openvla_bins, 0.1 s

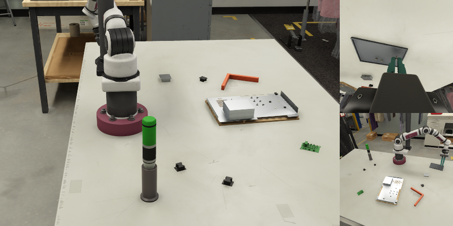R -225 -228 1939, 40 79 46, -9 -46 88, 6. Camera 1496, 2 -88 -47

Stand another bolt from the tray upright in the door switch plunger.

135 128 121 127 137 131 12
